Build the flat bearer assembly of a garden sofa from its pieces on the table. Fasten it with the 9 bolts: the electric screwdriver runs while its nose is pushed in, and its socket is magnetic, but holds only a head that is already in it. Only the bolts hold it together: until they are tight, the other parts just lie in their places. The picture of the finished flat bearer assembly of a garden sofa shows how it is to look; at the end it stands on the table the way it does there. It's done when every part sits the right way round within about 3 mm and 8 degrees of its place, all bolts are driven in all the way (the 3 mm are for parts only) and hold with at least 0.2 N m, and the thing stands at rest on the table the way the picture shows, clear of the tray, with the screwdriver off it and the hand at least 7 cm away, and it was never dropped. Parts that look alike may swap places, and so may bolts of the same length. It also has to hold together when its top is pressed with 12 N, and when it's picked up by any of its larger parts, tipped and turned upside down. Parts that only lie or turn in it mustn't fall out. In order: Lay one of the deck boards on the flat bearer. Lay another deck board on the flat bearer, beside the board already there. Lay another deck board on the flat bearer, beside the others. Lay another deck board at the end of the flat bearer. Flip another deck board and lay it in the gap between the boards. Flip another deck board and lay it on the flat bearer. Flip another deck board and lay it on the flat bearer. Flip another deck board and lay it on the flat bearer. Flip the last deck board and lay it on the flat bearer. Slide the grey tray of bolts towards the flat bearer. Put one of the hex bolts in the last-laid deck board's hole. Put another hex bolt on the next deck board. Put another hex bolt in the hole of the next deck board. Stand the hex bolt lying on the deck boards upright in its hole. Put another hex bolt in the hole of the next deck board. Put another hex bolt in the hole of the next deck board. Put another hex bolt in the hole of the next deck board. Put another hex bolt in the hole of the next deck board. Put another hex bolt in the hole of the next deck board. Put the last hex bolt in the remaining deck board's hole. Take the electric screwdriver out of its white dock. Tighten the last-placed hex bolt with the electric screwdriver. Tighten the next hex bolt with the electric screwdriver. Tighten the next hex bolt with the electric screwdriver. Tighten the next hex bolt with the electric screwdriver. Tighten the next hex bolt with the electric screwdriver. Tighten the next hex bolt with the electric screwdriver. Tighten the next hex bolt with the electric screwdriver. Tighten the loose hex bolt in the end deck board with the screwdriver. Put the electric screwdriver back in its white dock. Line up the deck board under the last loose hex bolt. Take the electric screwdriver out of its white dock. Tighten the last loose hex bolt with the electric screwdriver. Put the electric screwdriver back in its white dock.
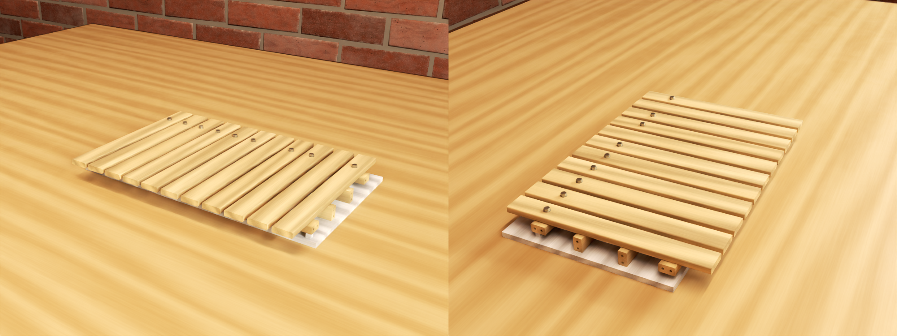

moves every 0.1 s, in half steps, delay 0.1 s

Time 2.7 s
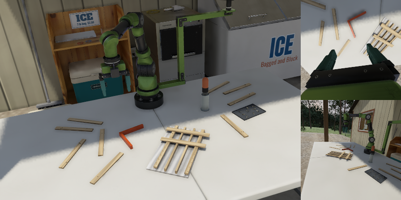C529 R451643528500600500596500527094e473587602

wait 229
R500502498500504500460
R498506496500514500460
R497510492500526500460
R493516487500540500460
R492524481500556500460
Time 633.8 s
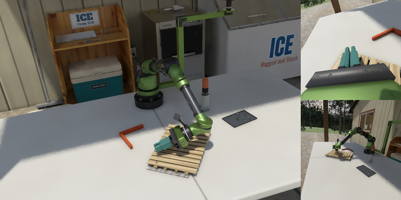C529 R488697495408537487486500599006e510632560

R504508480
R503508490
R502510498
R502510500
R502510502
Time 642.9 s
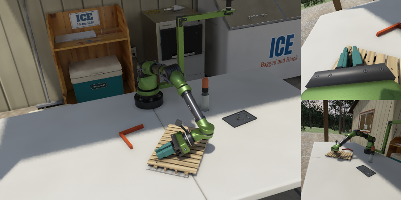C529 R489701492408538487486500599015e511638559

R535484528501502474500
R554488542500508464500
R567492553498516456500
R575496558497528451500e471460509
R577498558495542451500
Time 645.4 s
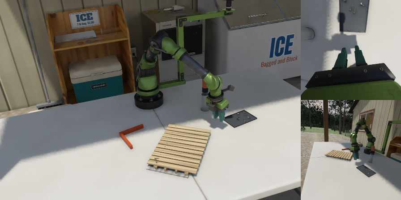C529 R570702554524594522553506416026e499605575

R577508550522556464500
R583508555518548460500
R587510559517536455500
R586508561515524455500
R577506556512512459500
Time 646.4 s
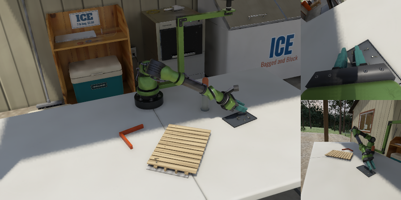C529 R605705578581555520514515402026e493633555

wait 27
R500500500500500500485
R500502500
R502504500
R502506500
R502508500500502500500
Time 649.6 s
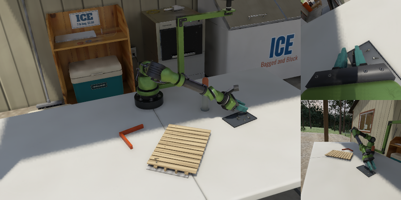C529 R606706578581555520514515402023e494633554

R504510500
R504510500
R504510500
R502510500
R500512500
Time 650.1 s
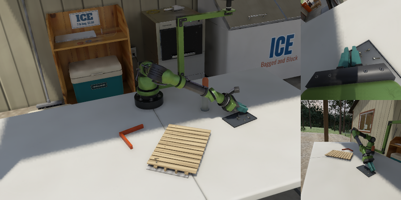C529 R607708578582555519513515402011e495636554

R500512500
R500508502
R500506502500502500500
hold
hold
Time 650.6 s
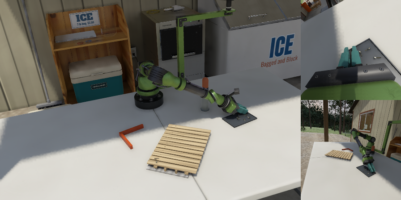C529 R607710578582554518513514402011e495638553

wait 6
R498504500
R496504500
hold
hold
hold
hold
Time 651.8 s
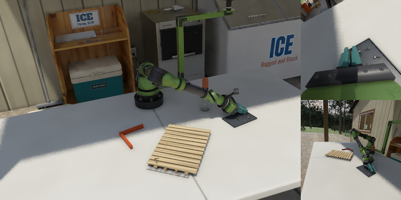C529 R607710578582554519513514402011e495638553

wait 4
R498504500500500500497
hold
hold
R498504502502500502500
R500504502502500502497
hold
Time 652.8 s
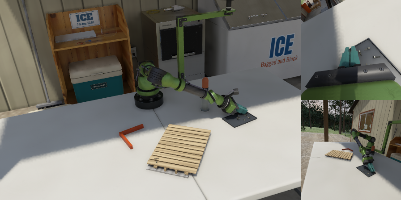C529 R606710578582554518513514402007e494639553

hold
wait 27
R500502504
R500496504
R496488500
R487480491500500504500
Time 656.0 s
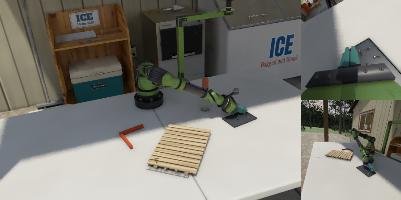C529 R606710578582554519513515402006e494638553

R474474481497502506500
R455470469497506510500
R438472460497508514500
R425480450496510518500
R417486445496510520500
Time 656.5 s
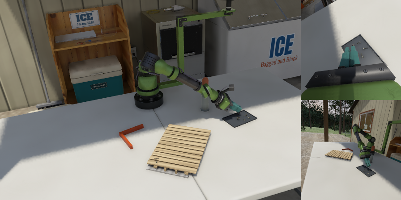C529 R592702569576563512505513401006e486619560

R411486443498510522500
R411486443498510522500e467436551
R411486441496510520500
R412488439498510520500
R414490437498510522500
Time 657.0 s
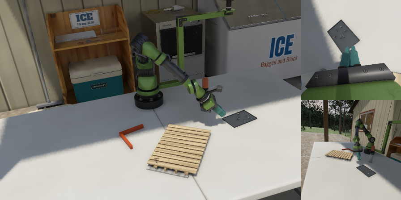C529 R568698553564577504494510401006e477603574

R414490437498510522500
R410490439498510522500
R407492442500510522500
R409494443500510522500
R409496441500508520500
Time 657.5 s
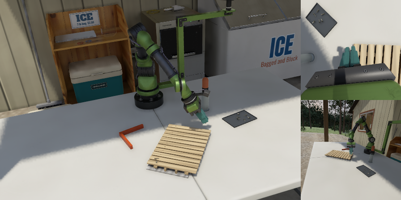C529 R546696538549587498483507402006e476596582

R410498439500508520500e494500501
R410500439502510522500
R409502441502510522500
R411504441502508522500
R411504441502508520500
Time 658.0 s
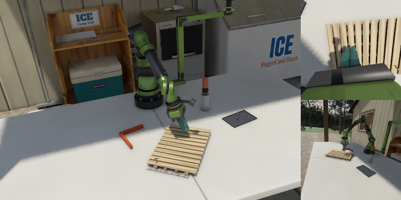C529 R521696521530595495474503404006e475596582

R409504443504510520500e490520475
R409506445504510520500
R413506447504508520500
R424504452502506518500
R440504460503506514500
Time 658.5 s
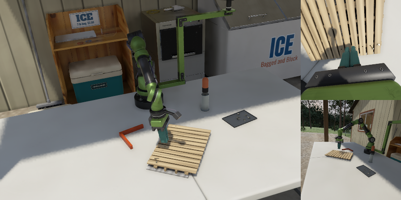C529 R496697506511599497466501406006e474602575

R459506472501504510500
R476506483501502506500
hold
hold
hold
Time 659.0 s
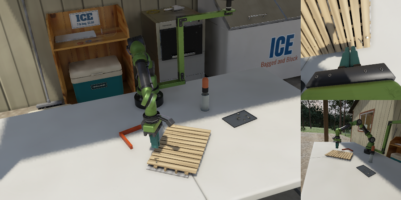C529 R488698501505600499463500407006e474606570

hold
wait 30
R502502498502500504500
R506506497505500513500
R513510493508500521500
R519514490511500529500
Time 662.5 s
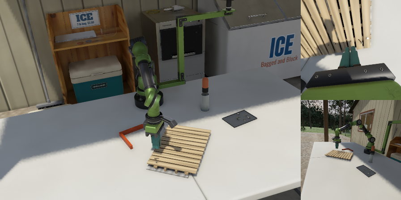C529 R489699500498600501463500407006e476607569

R521516488513500535500
R521516488515500536500
R517514492511500527500
R513512495506500517500
R506510497501500508500
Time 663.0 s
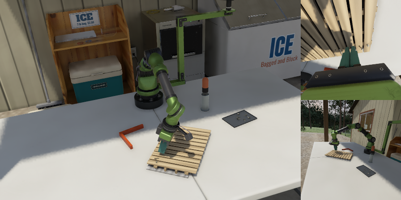C529 R495703497470595512463500407006e493621561

R500510498500500504500
R498510500
R500510500
R502508500
R502506500
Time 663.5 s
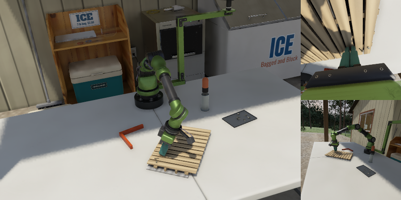C529 R495705497468594512463499407006e494622560

R502508500
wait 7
R502506500
R502502500
R502498500
hold
R502496498500500498500
R502498500
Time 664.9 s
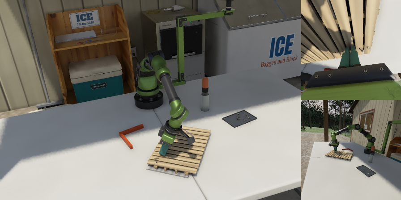C529 R495705497468594512463499407006e494622560

R500502500
R500506500
R500508500
hold
hold
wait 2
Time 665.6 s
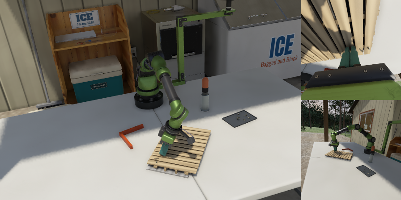C529 R495705497468594512463500407006e494622560

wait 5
R500502500
R500500500
R500498502
hold
hold
R500502500
R500504500
R500506500
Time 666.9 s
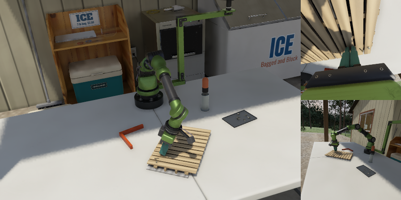C529 R495705497468594512463500407006e494622560

hold
hold
hold
hold
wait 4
R502502500
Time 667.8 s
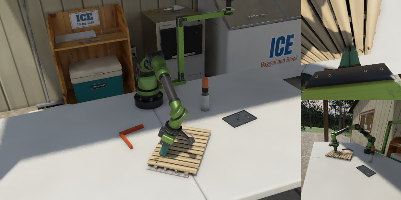C529 R495705497468594512463500407006e494622560

R502504500
hold
hold
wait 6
R500500502
hold
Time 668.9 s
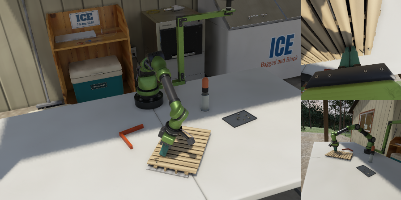C529 R495706497468594512463500407006e494622560

hold
R500502500
hold
R500500500
hold
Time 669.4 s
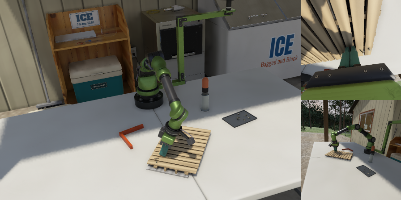C529 R495706497468594512463500407006e494622560

hold
hold
hold
R498500500
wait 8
R498500500500500500509
hold
hold
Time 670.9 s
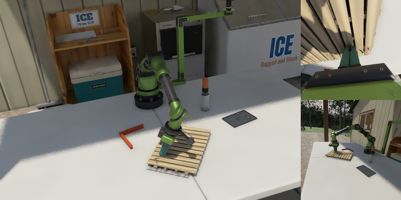C529 R495706497469594512463500407006e494622560

hold
hold
hold
R502500500
hold
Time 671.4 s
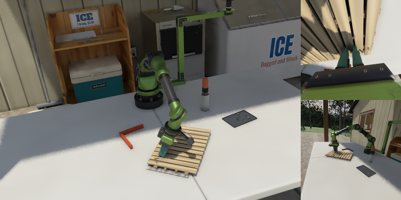C529 R495706497469594512463500407015e494622560

hold
hold
hold
hold
hold
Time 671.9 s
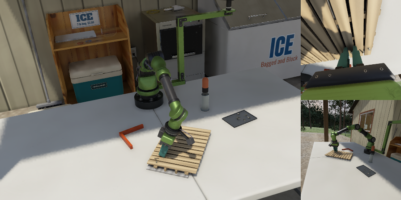C529 R495706497469594512463500407015e494622560

hold
hold
hold
hold
hold
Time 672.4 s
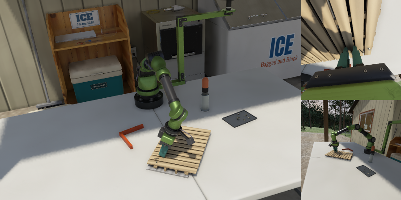C529 R495706497469594512463500407015e494622560

hold
hold
hold
hold
hold
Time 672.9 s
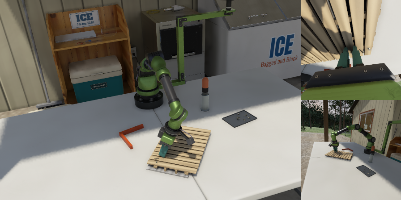C529 R495706497469594512463500407015e494622560

hold
hold
hold
hold
hold
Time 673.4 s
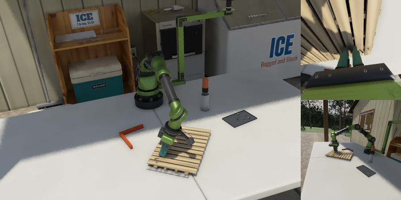C529 R495706497469594512463500407015e494622560

hold
hold
hold
hold
hold
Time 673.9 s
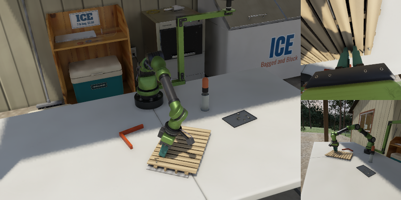C529 R495706497469594512463500407015e494622560

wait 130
R500496500
R500490500
R498484500498498496511e485488505
R496480498495494487500
R493480493492490475500
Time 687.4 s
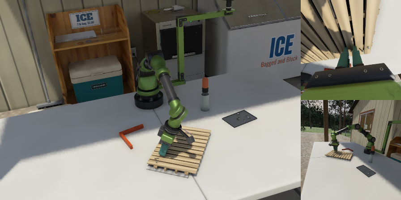C529 R495704497470595512464500407015e493621560

R493482487488484461500
R491486485487478448500
R489492485486474438500
R489498487487472430500
R487498489491472427500
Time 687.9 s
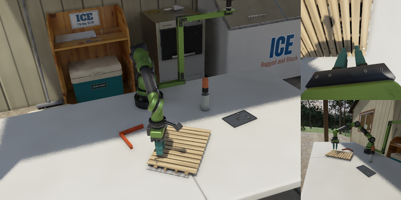C529 R492700494515599499483501401026e467614565

R485498490493472427500e384570490
R485498490497470425500
R485498492501472430500
R484498494504476438500
R486500497505480450500
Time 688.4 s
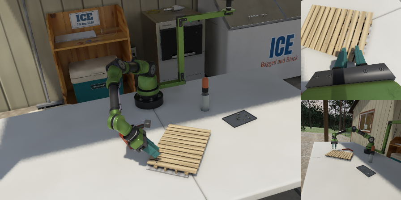C529 R488699491573568509511501401026e446639560

R492502499506486464500
R496502500504490478500
hold
hold
hold
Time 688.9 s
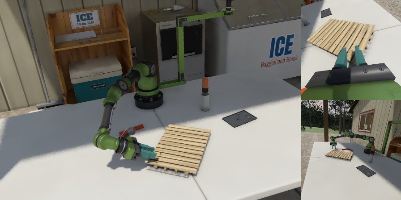C529 R486699491585549518521500402026e449654555

hold
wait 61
R500500500500500498485
hold
R500500500500500500500
hold
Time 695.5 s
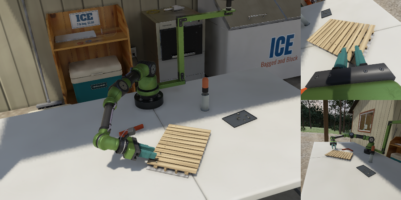C529 R487699491586548518521500402026e449654555

hold
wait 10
R502502500
R502504500
R504506500
R504508500
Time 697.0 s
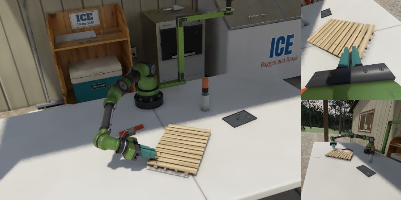C529 R487700491585549518521500402011e449654555

R504510500
R504510500
R504510500
R502510500
R502512498
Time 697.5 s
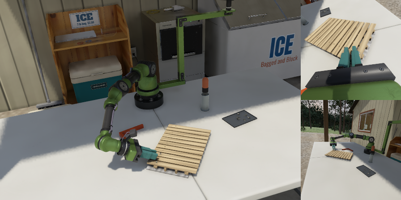C529 R488702491585549518521500402011e449655555

R500510498
R500506500
R500504500
hold
hold
